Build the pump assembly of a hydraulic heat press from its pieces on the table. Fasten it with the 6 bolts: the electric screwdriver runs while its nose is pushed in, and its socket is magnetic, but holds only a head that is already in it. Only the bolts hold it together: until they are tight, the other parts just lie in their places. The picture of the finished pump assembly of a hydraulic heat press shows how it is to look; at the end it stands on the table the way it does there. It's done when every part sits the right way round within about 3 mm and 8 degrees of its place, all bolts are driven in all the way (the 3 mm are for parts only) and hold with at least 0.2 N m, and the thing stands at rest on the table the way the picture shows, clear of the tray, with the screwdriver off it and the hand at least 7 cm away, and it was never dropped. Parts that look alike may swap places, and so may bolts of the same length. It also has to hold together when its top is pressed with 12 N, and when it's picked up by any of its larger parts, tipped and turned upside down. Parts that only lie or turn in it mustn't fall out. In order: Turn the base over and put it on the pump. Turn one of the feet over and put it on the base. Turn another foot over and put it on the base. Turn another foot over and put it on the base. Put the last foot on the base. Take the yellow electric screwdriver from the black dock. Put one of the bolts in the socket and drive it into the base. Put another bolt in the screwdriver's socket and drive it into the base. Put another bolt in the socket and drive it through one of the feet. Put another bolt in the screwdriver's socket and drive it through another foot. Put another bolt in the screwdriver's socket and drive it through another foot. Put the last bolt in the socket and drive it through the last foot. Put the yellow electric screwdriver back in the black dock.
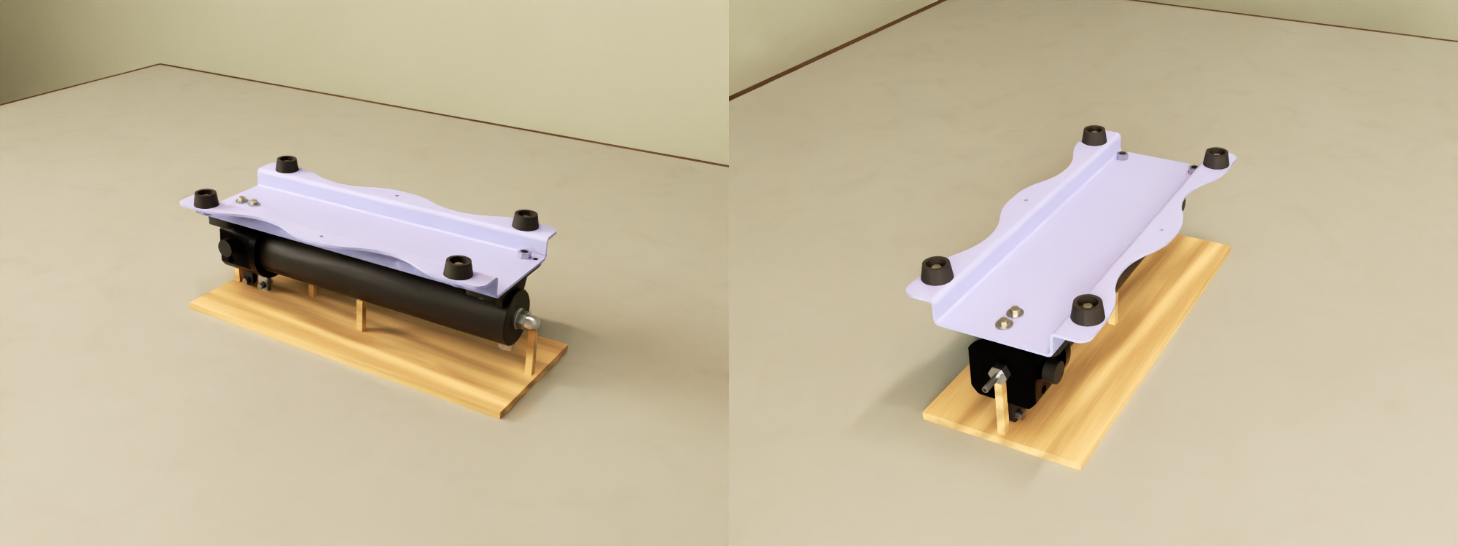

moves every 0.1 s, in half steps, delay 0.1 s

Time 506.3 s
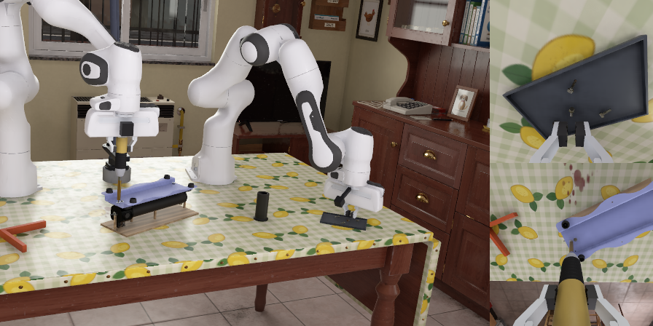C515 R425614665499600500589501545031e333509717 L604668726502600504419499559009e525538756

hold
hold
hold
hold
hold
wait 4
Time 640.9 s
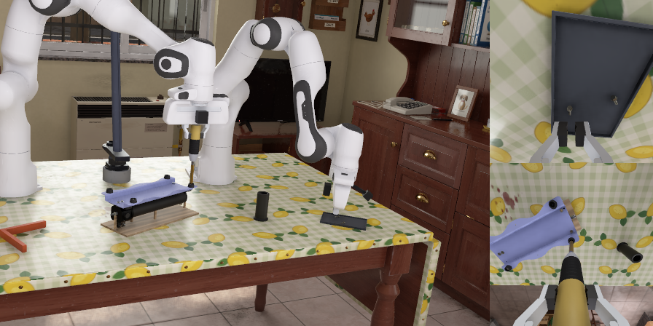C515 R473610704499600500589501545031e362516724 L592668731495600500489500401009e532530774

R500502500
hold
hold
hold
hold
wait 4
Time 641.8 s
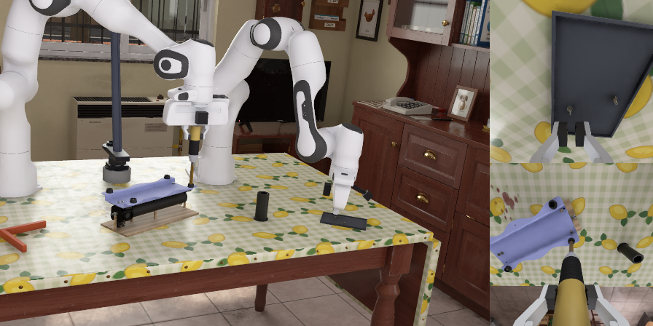C515 R473610704499600500589501545031e362516724 L592668731495600500489500401009e532530774

hold
hold
hold
hold
hold
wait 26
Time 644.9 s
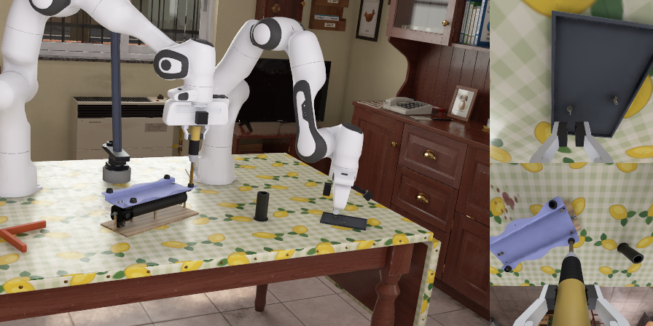C515 R473610704499600500589501545031e362516724 L592668731495600500489500401009e532530774

hold
hold
hold
hold
hold
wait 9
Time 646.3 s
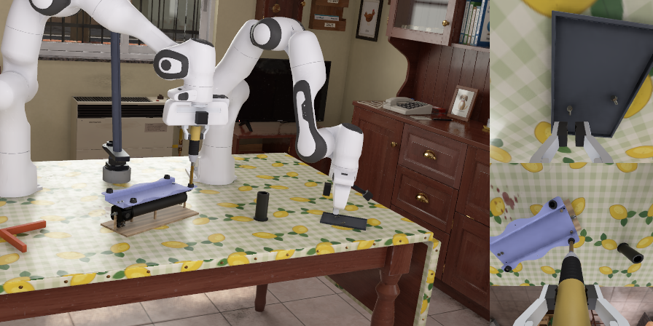C515 R473610704499600500589501545031e362516724 L592668731495600500489500401009e532530774

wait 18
R500502500
R500506500
R500512500
R500514500
hold
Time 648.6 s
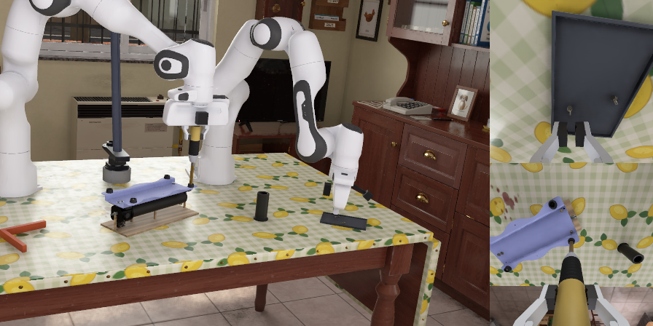C515 R473611704499600500589501545031e363517724 L592668731495600500489500401009e532530774

hold
hold
hold
hold
R498510499
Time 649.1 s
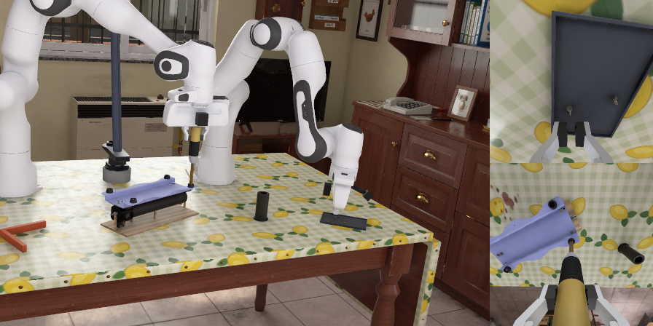C515 R473611704499600500589501545031e363517724 L592668731495600500489500401009e532530774

hold
R500512500
hold
hold
L499506502
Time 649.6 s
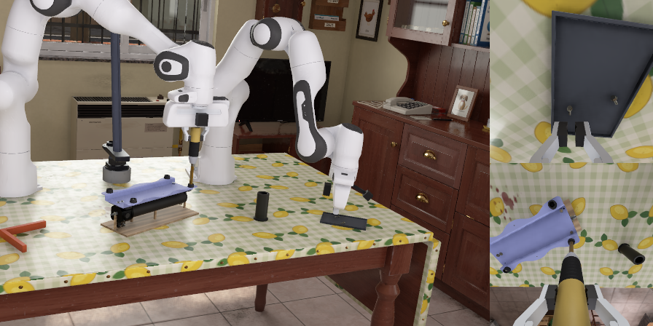C515 R473611704499600500589501545031e363517724 L592668731495600500489500401009e532530774

L498514504500498500500
R498512499 L498518504
L499514502498498499500
L499510502
L499508502
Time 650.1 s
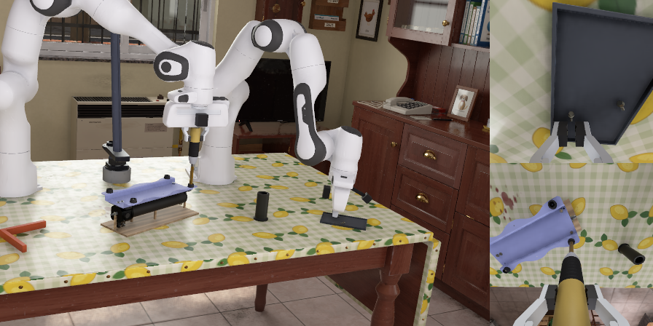C515 R473611704499600500589501545031e363517724 L592671731495600500490500401009e533532773

R499512502 L500506500
L502504501
hold
L500502500500500500497
R498512499
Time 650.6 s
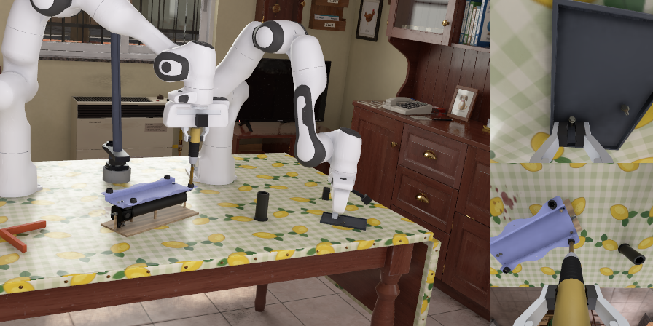C515 R473612704499600500589501545031e363517724 L592672732495600500490499400009e534532773

hold
L500502500502500501497
hold
R500512500 L498502499500500500500
L498502499500500500504
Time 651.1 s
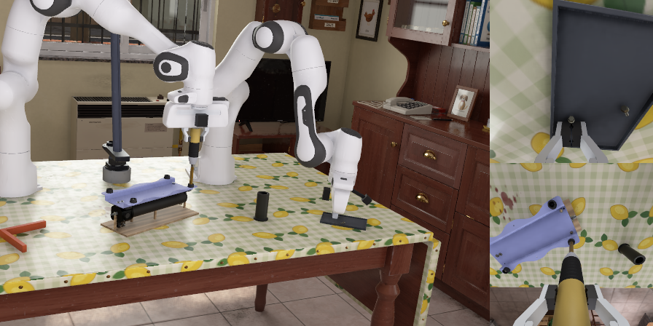C515 R473612704499600500589501545031e363517724 L592672732495600500490500400002e534532772

L500502500
hold
R499512502
hold
hold
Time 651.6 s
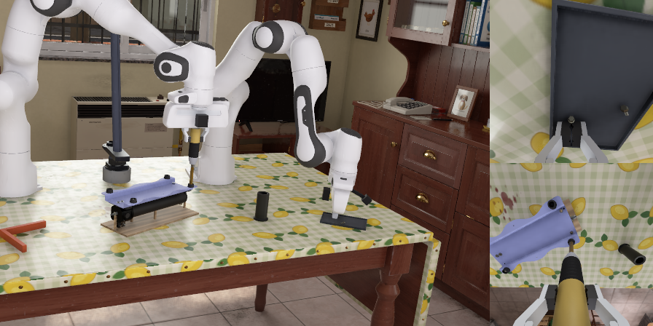C515 R473612704499600500589501545031e363517724 L592672731495600500490500400002e534533772

R498512499
hold
hold
hold
R499512502
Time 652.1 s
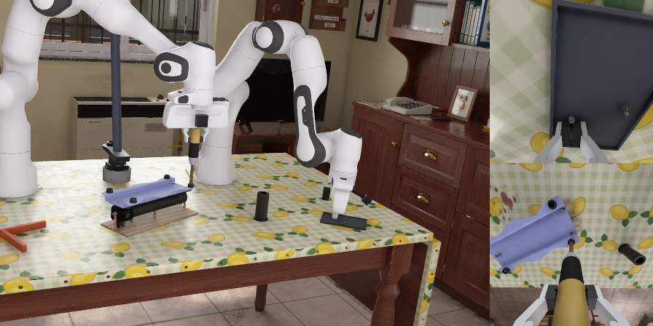C515 R473612704499600500589501545031e363517724 L592672731495600500490500400002e534533772

hold
hold
R500512500
hold
hold
